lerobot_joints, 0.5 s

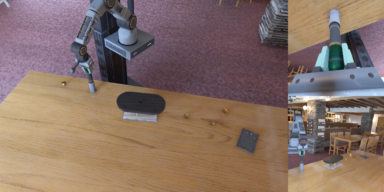R joints 80 36 93 -1 63 -5, 138 -452 196, -5 20 -98, -96 -28 0, 30. Torso joints 530. Base. Camera 1105 -1019 1088, -44 52 -73, 75 66 1
{"j1.pos": 79.7, "j2.pos": 36.2, "j3.pos": 93.1, "j4.pos": -1.1, "j5.pos": 62.7, "j6.pos": -5.1, "grip.pos": 32, "t1.pos": 529.9, "forward.pos": 0.0, "left.pos": 0.0, "turn_left.pos": 0.0}

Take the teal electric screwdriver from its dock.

{"j1.pos": 79.7, "j2.pos": 35.2, "j3.pos": 93.1, "j4.pos": -1.0, "j5.pos": 63.7, "j6.pos": -5.2, "grip.pos": 1, "t1.pos": 529.9, "forward.pos": 0.0, "left.pos": 0.0, "turn_left.pos": 0.0}
